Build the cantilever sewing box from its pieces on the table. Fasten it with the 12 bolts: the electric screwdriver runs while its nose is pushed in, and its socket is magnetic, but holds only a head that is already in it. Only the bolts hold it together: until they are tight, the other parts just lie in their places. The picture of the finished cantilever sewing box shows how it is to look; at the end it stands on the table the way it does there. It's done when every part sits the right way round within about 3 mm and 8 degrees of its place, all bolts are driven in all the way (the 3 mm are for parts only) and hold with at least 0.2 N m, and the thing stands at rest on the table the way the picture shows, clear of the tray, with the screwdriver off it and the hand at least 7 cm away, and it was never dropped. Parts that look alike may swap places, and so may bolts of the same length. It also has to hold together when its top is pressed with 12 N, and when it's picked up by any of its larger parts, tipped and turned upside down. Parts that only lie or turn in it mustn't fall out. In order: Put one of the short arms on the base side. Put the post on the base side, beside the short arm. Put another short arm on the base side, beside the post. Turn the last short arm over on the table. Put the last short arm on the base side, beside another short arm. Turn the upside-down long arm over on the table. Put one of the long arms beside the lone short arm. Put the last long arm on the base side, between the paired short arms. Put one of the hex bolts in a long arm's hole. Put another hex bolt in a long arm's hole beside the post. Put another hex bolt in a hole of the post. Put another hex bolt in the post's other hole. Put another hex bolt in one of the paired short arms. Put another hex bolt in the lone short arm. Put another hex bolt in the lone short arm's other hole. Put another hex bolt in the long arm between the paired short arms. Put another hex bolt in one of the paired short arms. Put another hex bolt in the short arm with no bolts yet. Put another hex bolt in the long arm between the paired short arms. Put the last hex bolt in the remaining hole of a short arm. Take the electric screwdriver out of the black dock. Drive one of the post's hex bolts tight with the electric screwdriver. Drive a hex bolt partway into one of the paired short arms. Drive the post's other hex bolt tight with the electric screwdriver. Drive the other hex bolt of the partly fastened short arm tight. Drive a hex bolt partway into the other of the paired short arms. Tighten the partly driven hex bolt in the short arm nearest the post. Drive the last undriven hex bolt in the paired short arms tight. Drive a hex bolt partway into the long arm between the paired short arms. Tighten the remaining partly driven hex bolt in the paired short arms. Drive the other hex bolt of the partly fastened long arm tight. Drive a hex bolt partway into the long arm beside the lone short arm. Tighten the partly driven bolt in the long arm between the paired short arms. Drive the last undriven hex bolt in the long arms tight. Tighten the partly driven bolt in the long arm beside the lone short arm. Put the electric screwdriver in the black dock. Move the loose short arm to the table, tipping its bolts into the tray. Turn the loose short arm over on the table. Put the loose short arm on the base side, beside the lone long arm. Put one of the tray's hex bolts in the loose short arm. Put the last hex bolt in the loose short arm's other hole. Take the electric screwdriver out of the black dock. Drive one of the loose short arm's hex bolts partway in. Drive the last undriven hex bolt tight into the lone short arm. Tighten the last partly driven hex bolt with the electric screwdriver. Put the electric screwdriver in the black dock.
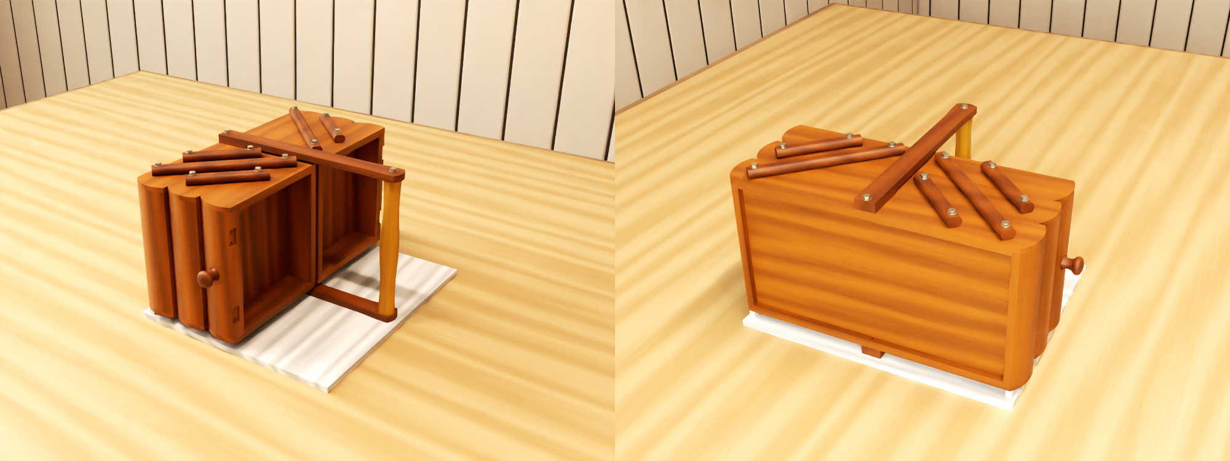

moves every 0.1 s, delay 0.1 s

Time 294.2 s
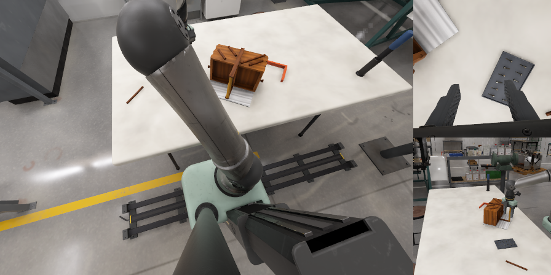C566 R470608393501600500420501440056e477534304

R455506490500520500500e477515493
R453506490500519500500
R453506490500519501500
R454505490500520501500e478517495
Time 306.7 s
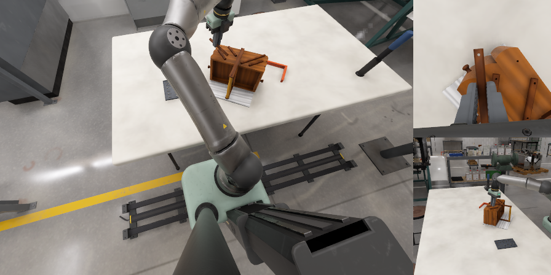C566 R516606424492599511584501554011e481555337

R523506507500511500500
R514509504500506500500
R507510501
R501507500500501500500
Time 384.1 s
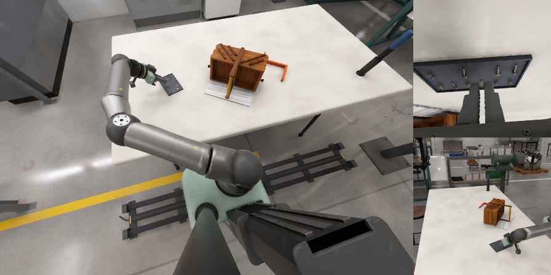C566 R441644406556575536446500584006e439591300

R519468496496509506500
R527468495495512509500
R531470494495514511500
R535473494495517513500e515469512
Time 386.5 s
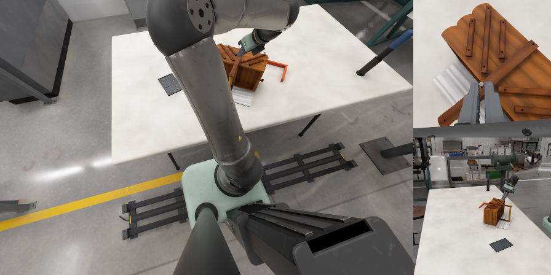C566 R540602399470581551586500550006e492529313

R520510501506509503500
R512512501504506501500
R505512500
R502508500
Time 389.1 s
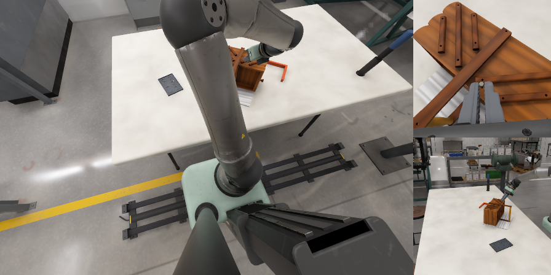C566 R546608401472576558591501542006e495530316

R499502505
R499502504
R498502503
R499502502
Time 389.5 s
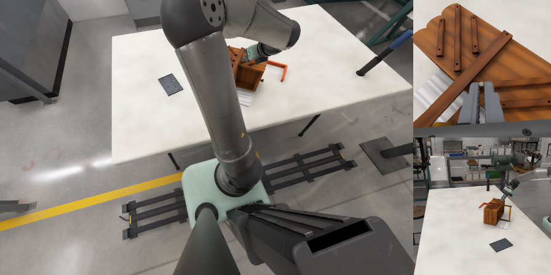C566 R545609403472576558591501542006e495530317

R499501502
R500501502
R500501501
hold
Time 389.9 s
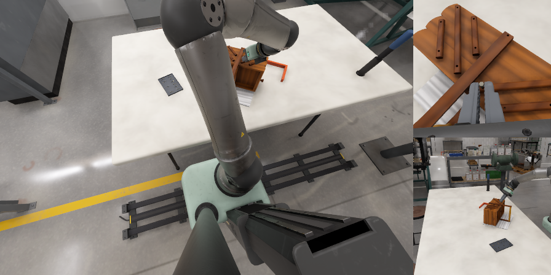C566 R545610403472576558591501542006e495531318

R500501500
hold
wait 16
R500501500
R500503500e497505500
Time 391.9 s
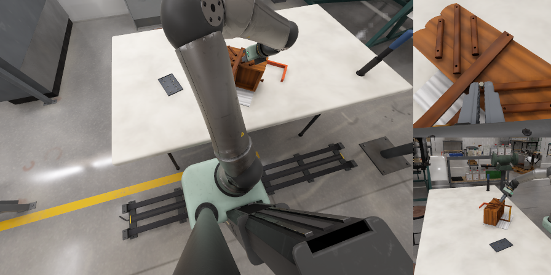C566 R545610403472576559591501542006e495531318

R500505500
R500506500e498508499
R500506500
R499505500
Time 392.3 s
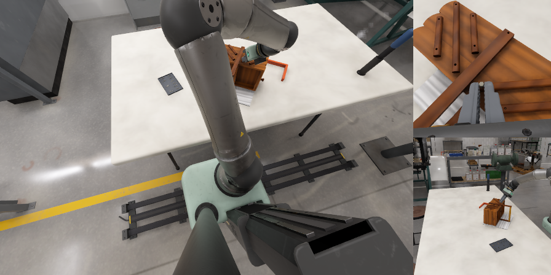C566 R545610403472576559591501542006e494531318

hold
hold
hold
hold
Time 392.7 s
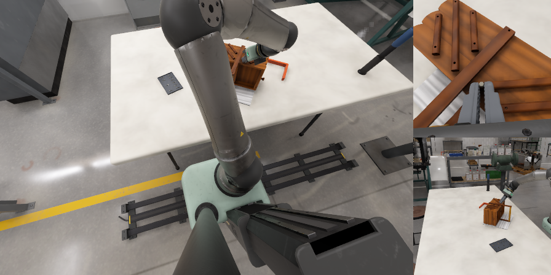C566 R545610403472576559591501542006e494531319

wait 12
R500500500500500500514
R500500500500500500507
hold
hold
hold
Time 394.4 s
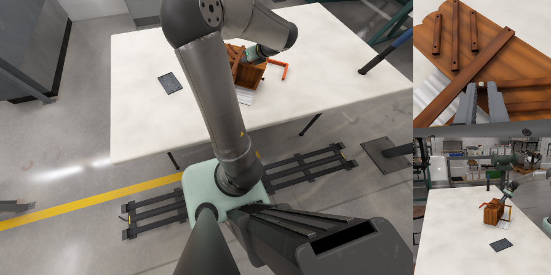C566 R545610403472576559591501542013e494531318

hold
hold
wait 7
R500496500
R500490500e499492499
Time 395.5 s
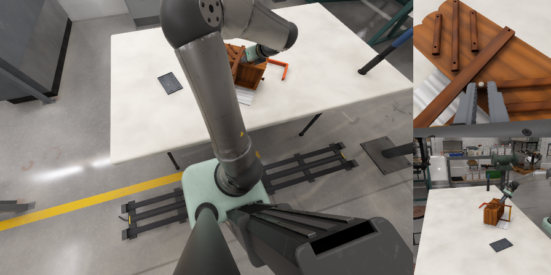C566 R545610403472576559591501542013e494531318

R500489500
R500494500e499493500
hold
hold
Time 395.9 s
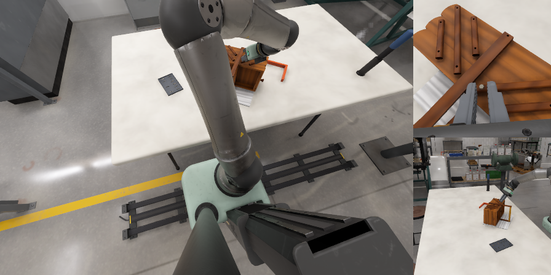C566 R545609403472576559591501542013e494531318

hold
hold
hold
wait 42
R500495500
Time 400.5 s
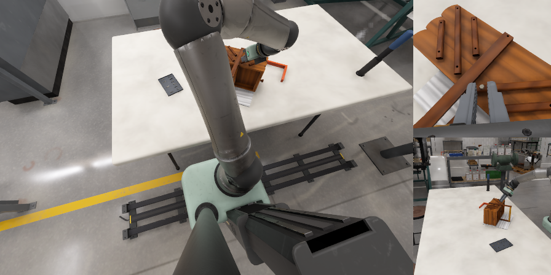C566 R545610403472576559591501542013e494531318

R500488500
R495484500499498499500
R489484500496495498500
R478488499492489495500
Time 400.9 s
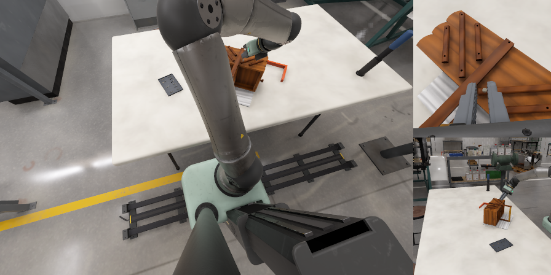C566 R541603403471579554588500547013e493530315

R468496498489483493500e486506501
R460502498487480491500
R458506499486478489500
R456508499486476487500
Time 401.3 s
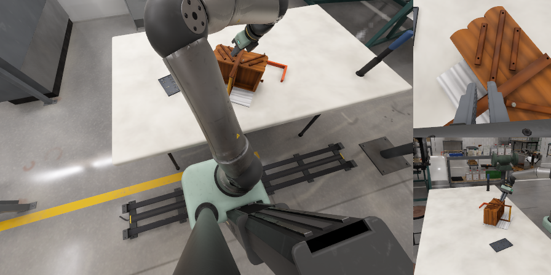C566 R524604402472592527569500572013e487534316

R457511499487476486500e476519506
R458512498489477485500
R459513498491477484500
R460514499493477484500
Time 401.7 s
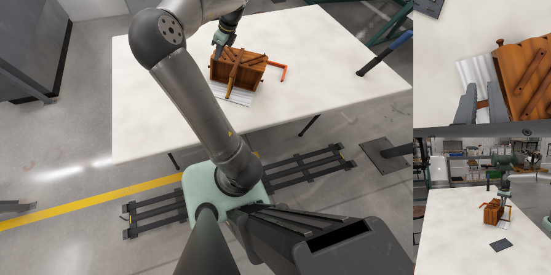C566 R505609402489599505539500592013e476542317

R461514500494477483500e472523497
R461514500495477483500
R461514501497478483500
R463514502499478482500
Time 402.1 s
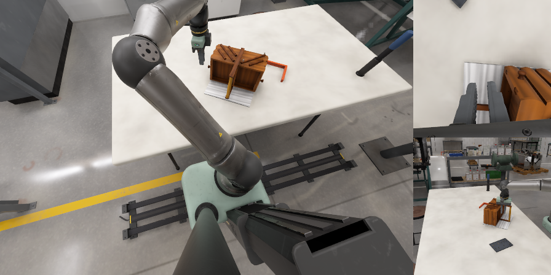C566 R490615402512599499510500600013e464551314

R463515503500478482500
R463516505501479483500e473528486
R463518506503479483500
R463521505504479484500
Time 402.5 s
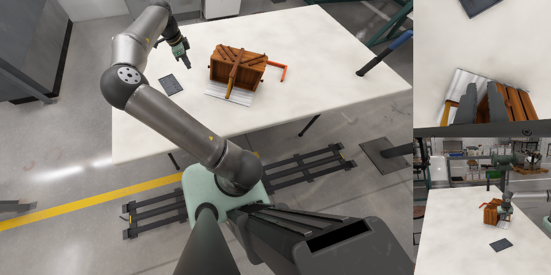C566 R474622404537592509477500597013e452563308

R465523505505479485500
R468525506506481486500
R471526505507483488500
R476525504506486491500e484530483
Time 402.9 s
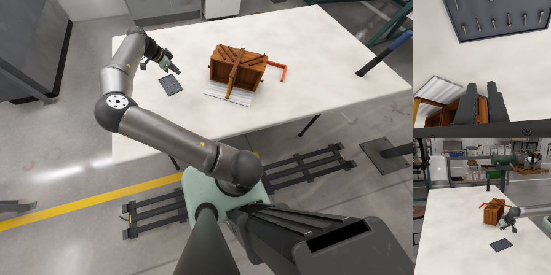C566 R458634406551580532447500585013e443576299

R480525504505489493500
R486523504504492495500
R491521502502495497500
R496518501
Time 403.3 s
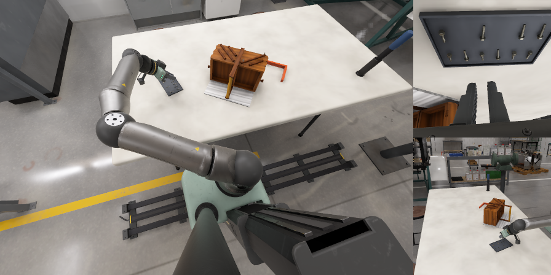C566 R453643407552575540439500579013e439586295

R498515500501499499500
R500508500
R500503500
hold
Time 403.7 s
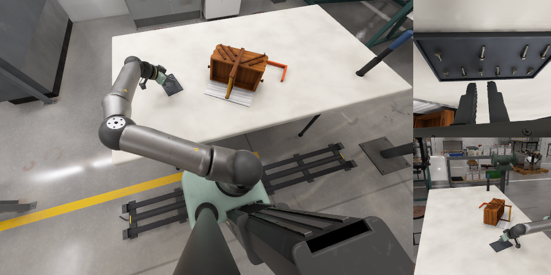C566 R453647407553574541438500579013e438589295

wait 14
R500501500
R500503500
R500505500
R500505500
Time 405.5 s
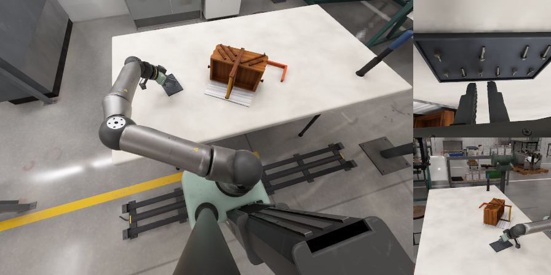C566 R452648407553574541438500579013e438589295

R500504500500499500500
R500504500
R499504500
R500503500
